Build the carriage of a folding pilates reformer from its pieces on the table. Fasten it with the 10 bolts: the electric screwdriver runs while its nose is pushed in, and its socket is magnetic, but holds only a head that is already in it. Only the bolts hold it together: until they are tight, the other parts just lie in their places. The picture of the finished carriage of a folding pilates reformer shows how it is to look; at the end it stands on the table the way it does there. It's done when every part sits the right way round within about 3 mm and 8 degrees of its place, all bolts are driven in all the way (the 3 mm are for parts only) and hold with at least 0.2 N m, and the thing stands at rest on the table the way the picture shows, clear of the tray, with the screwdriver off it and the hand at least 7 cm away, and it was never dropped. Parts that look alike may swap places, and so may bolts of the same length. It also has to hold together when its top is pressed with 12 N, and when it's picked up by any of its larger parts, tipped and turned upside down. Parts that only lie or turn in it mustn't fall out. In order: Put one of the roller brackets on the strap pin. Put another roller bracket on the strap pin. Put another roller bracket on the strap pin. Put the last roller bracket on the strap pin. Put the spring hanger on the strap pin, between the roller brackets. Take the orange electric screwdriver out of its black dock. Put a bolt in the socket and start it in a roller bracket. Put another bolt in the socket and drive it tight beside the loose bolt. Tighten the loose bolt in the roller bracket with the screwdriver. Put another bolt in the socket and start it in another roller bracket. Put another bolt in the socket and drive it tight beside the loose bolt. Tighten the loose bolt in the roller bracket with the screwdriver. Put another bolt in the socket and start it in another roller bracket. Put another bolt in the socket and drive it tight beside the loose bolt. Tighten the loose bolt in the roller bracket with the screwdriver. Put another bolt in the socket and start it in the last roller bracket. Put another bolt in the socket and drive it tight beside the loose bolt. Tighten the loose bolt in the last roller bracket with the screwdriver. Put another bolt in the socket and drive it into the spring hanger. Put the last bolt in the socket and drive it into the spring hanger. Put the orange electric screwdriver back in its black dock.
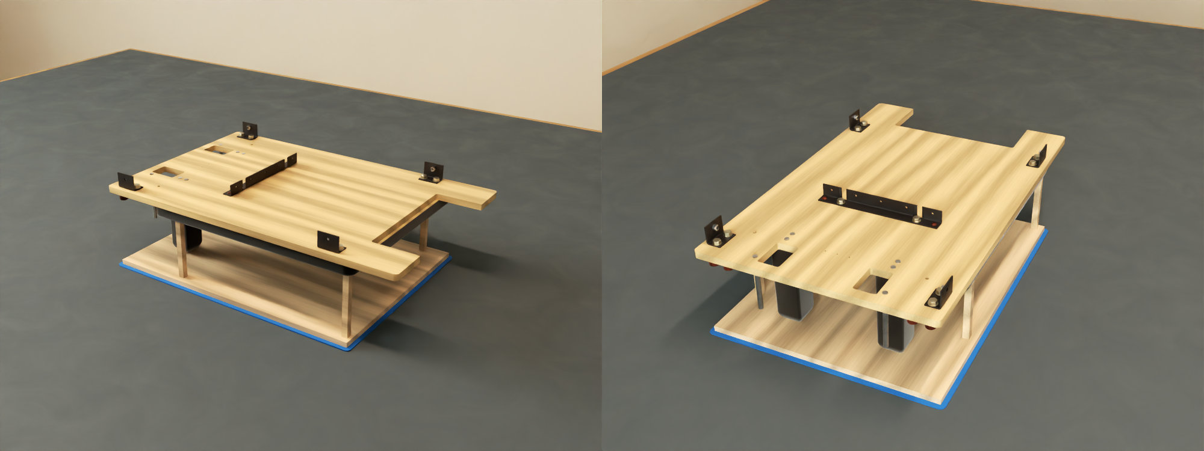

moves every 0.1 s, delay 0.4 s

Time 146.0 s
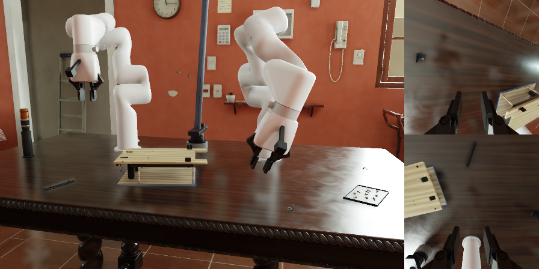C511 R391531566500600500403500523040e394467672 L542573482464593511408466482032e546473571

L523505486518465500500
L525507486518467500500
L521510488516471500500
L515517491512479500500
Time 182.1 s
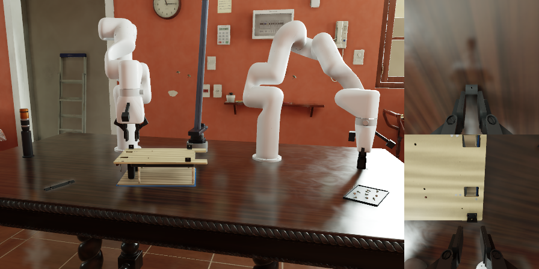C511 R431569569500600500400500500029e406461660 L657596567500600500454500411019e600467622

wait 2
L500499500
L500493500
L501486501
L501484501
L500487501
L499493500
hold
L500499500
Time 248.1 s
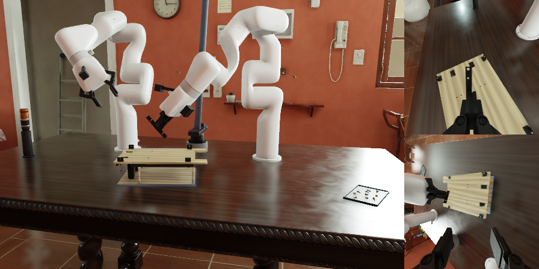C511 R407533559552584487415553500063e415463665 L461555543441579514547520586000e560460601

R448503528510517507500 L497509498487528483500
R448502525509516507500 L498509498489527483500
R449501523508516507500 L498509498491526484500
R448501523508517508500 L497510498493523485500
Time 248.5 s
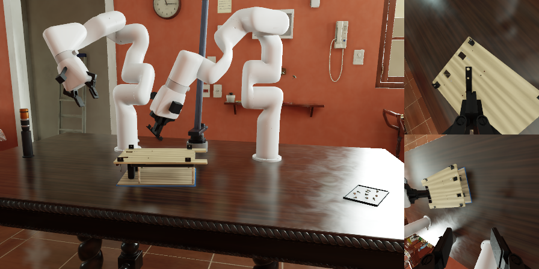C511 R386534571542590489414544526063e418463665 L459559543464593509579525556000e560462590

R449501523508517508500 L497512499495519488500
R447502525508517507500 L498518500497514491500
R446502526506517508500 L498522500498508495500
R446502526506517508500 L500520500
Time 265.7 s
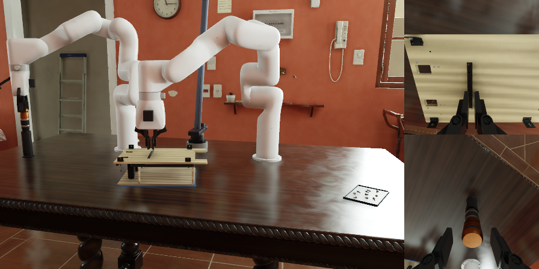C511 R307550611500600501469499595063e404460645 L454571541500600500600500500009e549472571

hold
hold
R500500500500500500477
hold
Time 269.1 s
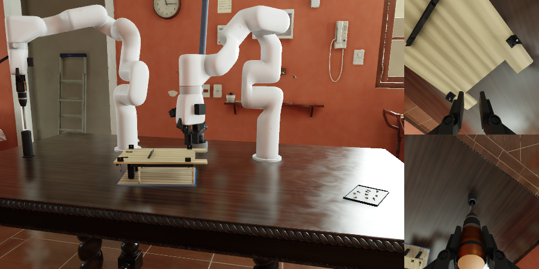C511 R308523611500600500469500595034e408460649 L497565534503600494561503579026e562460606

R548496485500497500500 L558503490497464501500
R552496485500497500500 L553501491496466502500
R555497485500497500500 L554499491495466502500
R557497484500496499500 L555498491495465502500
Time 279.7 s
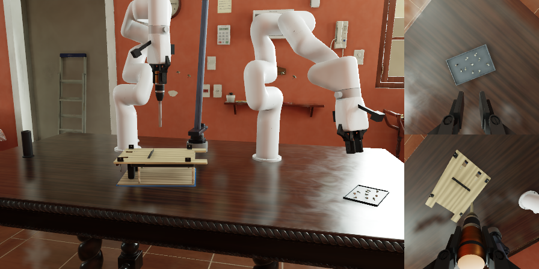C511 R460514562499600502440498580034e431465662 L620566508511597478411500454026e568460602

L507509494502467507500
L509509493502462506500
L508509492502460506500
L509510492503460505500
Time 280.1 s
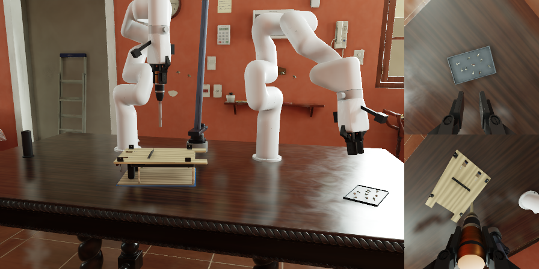C511 R460514562499600502440498580034e431465662 L621567507511598482422497438026e571460599

L509510492503460504500
L508509492503460503500
L509508492503460502500
L508509492503460501500
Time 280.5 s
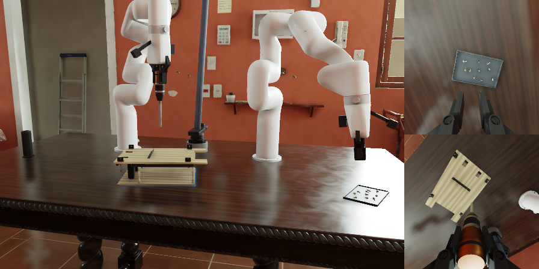C511 R460514562499600502440498580034e431465662 L624571504509599490466494406026e579461592

L508509493503461500500e518509484
L508509492503460499500
L509510494504461498500
L508509494504463498500
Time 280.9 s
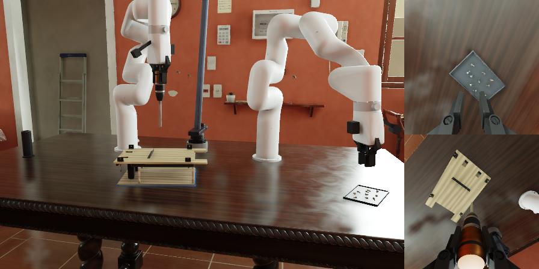C511 R460514562499600502440498580034e431465662 L628575501508600500523499403026e586464584

L508510495503467497500
L507510495503470497500
L503516495502478498500
L504521498501487498500
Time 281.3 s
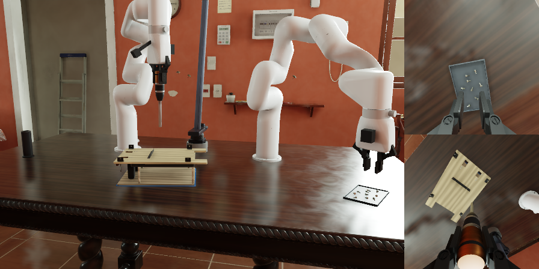C511 R460514562499600502440498580034e431465662 L632579498507599510572502430026e592468577

L501521499501494499500
L499516499
L501508499
hold
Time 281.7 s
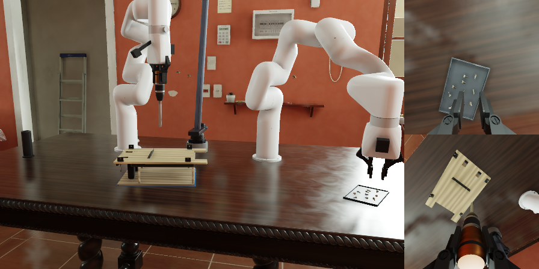C511 R460514562499600502440498580034e431465662 L634585496505599515593501462026e595472571

hold
hold
hold
hold
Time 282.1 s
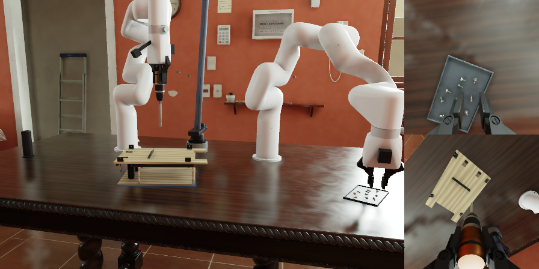C511 R460514562499600502440498580034e431465662 L635591496505598517594501465026e596474569

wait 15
L500501500500499500483
L500503500
L500505500500498500500
L499507500
L498508500
L498506500
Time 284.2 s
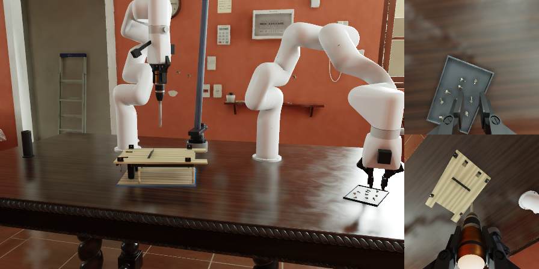C511 R460514562499600502440498580034e431465662 L635591496505599516594501466023e596474569

hold
hold
hold
hold
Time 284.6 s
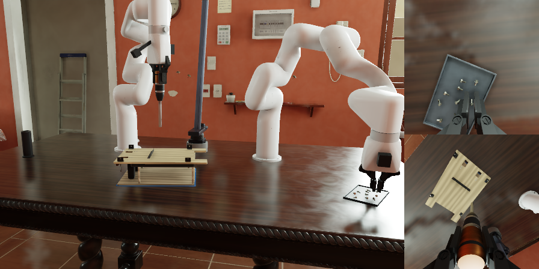C511 R460514562499600502440498580034e431465662 L634594496505599517595501467008e596475567

hold
L501501499
L502501499
hold
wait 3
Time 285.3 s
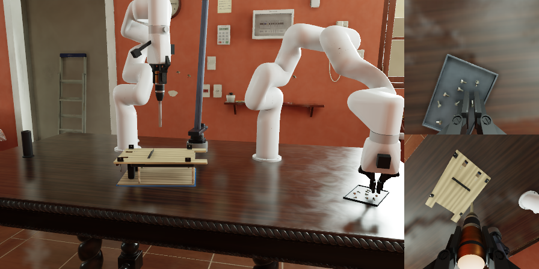C511 R460514562499600502440498580034e431465662 L634594495505599516595501467008e597475567

hold
L500501500
L500503500
L501505500
L501505500
L501504499
L500503499
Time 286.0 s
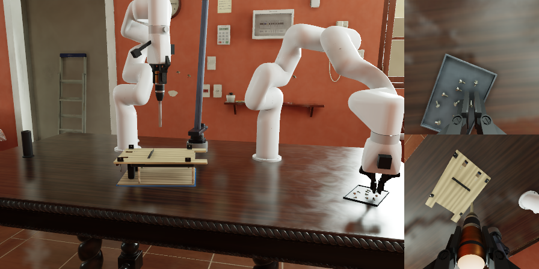C511 R460514562499600502440498580034e431465662 L635595495505599516595501467008e597475567

L500500500
hold
hold
hold
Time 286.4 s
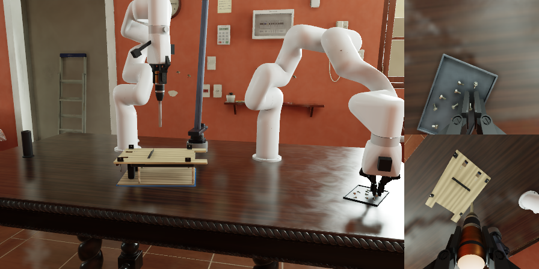C511 R460514562499600502440498580034e431465662 L635596495505599516595501467008e597476566

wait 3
L499500500
L498500500500499500495
L498501500500499500492
hold
hold
L500498501
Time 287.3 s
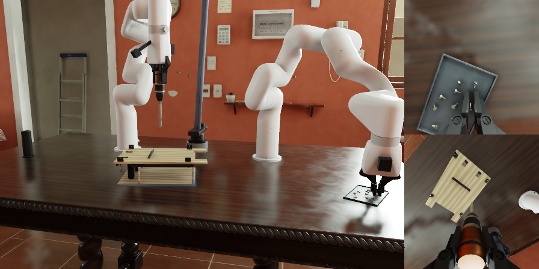C511 R460514562499600502440498580034e431465662 L635596495505599516595501468008e597476566

hold
L500501500
hold
hold
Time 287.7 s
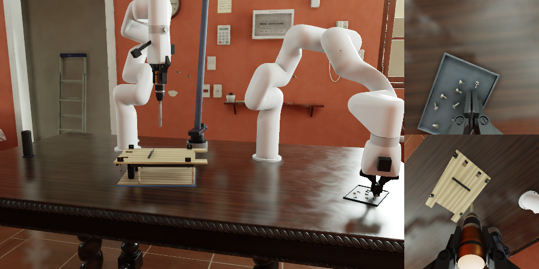C511 R460514562499600502440498580034e431465662 L634596495505599516595501468002e597476566

hold
hold
hold
hold
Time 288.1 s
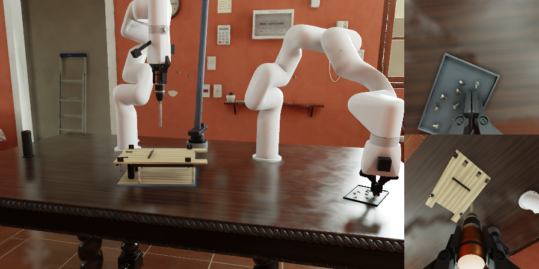C511 R460514562499600502440498580034e431465662 L634596496505599516595501468002e597476566

R502499499 L500498500
R509501496 L500490500
R518503492 L499481500500501500500
R529505486 L492475501501504503500
R537506481 L482478506503508506500
R543508478499500500500 L469484513504514511500
R545508478 L459491519504518515500
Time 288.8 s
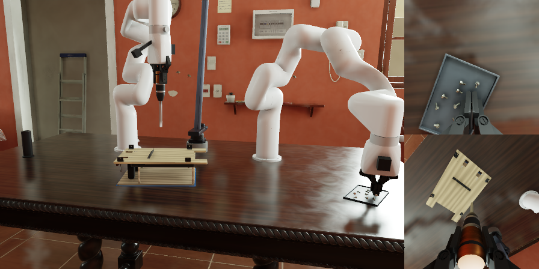C511 R462515561499600502440498580034e430464659 L634594496505599516595500468002e596474568

R547505478 L452495523504521518500
R549504476499500498500 L449493524504523520500
R549506475 L447493524503524522500
R551509480499499499500 L446495525502523523500
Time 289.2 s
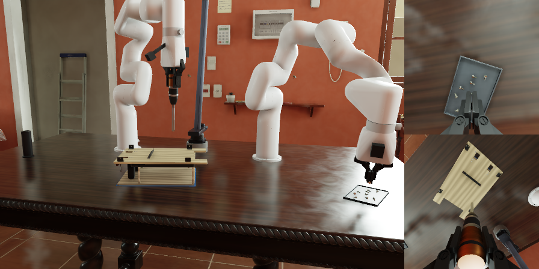C511 R478518553498600502440498580034e422460639 L625586499497598520588512454002e592470573

R545510481 L446495524500523524500e497496509
R541508484 L446494523499522524500
R534506487 L446493523497521524500
R527504489 L445493523496521525500
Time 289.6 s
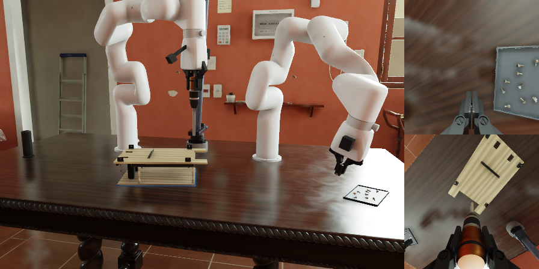C511 R497520543500600501440499580034e416470606 L604583509478593528562535430002e588467578

R519502492 L444494524495520525500
R512502495 L444494526494519525500
L443494526493519526500
R502499499499500500500 L446495525492517526500
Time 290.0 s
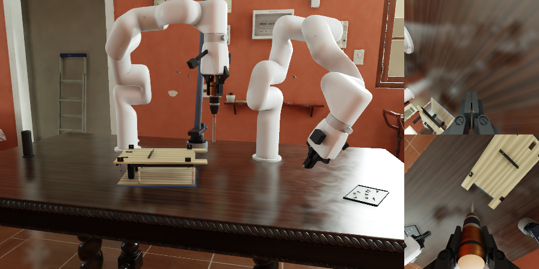C511 R512523536500600501440499580034e429480596 L582581519459584536524548416002e586465581

L445495525491516527500
L449495522490514525500e502501499
L451494519490513524500
L456493516491510522500
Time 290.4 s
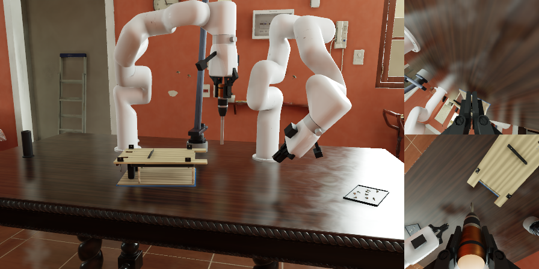C511 R516524534500600500440500580034e433482595 L559578530443569543482541411002e583464583

L465494513492507518500
L471496513494506515500
L481497508495503510500
L488498505497502507500
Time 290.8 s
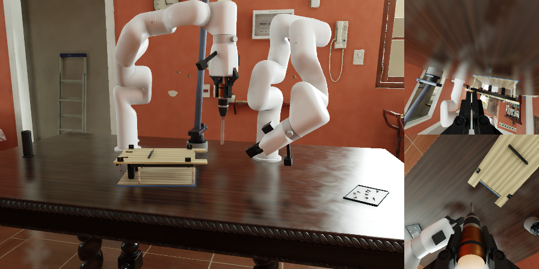C511 R517524534500600500440500580034e433482595 L538576539431553549454519413002e583464582

L494499502
hold
L500500500
hold
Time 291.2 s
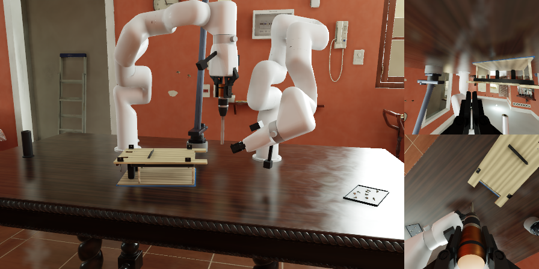C511 R517524534500600500440500580034e433482595 L527574544425544550445502416002e583465581

hold
hold
hold
hold
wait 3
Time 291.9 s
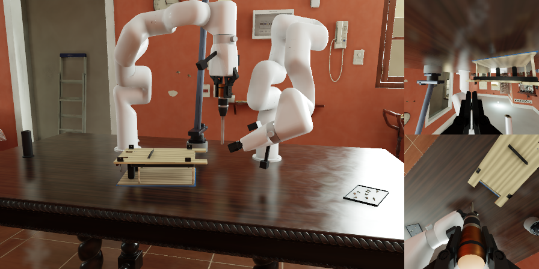C511 R517524534500600500440500580034e433482595 L527574544425542550445501416002e583465580

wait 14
R502498504500502500500
R506497509500506500500
R510495515500510500500
R511494518500512500500
R511494519500513500500
R513495521500513500500
R512497520500513500500
R511498516500511500500
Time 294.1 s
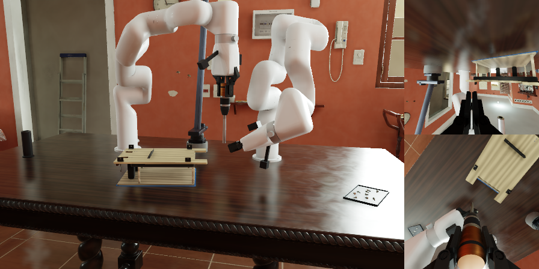C511 R520523538500600500449500586034e434481597 L527574544425542550445501416002e583465580

R505503509500507500500e498499500
R500508503500504500500
R498506500
R499503501
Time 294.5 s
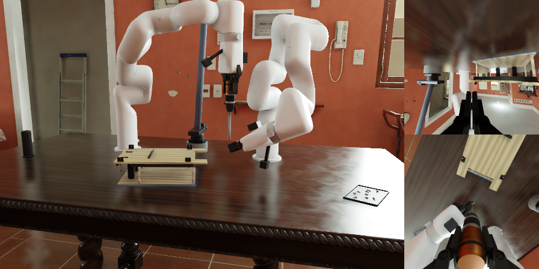C511 R525521547500600500466500594034e436479600 L527574544425542550445501416002e583465580

R500499501
hold
hold
hold
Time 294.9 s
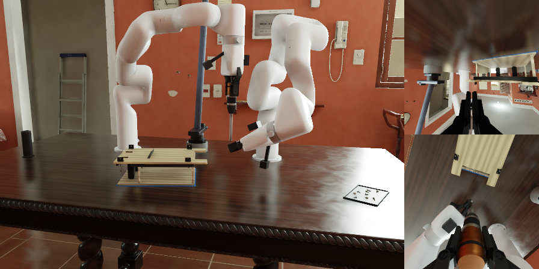C511 R525524548500600500471500596034e435479599 L527574544425542550445501416002e583465581

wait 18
R498502498
R497504497
hold
L500499500
hold
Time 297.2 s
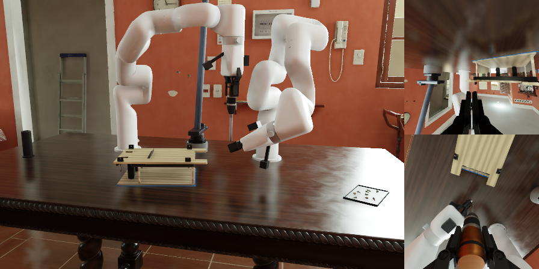C511 R525525548500600500470500596034e434479599 L527574544425542550445501417002e583465580

R500499500
hold
hold
R499499499
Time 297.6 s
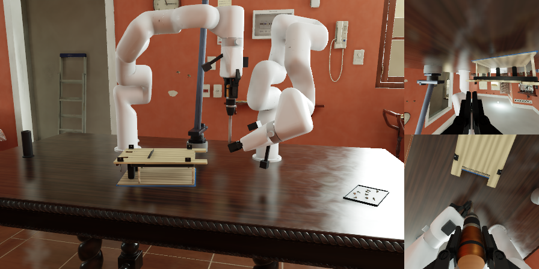C511 R525526547500600500470500596034e434479599 L527574544425542550445501417002e583465581

hold
hold
R499499500
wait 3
R501499501
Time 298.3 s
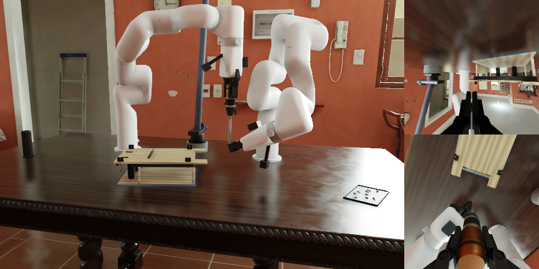C511 R524526547500600500470500596034e433479599 L527574544425542550445501416002e583465581

hold
hold
R500500500
hold
R500501500
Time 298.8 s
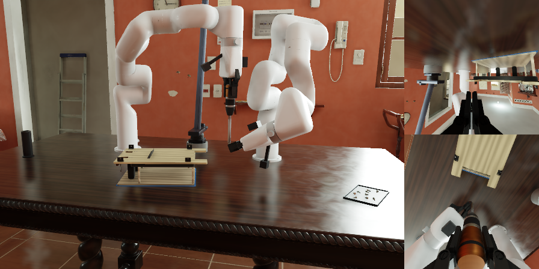C511 R524525547500600500470500596034e433479599 L527574544425542550445501416002e583465581

hold
hold
R500500500
hold
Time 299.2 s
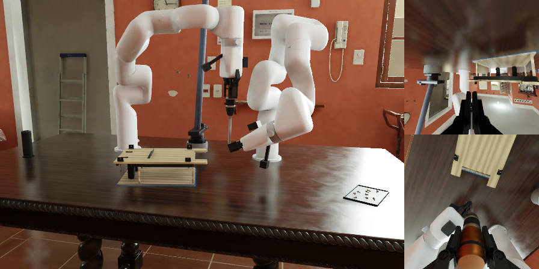C511 R524526547500600500470500596034e433479599 L527574544425542550445501416002e583465581

hold
R500501500
hold
hold
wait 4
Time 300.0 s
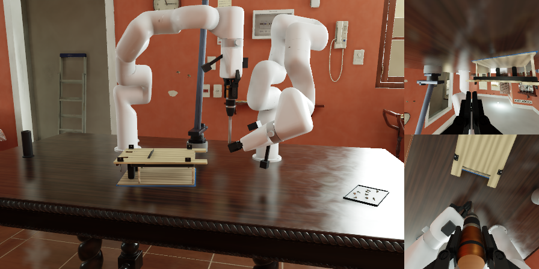C511 R524526547500600500470500596034e433479599 L527574544425543550445501416002e583465581

hold
L500499500500500501500
hold
R500500500500496500500
R500500499500490500500
R500499499500486500500
R500499499500484500500
R501499500500493500500
R501499501500506500500
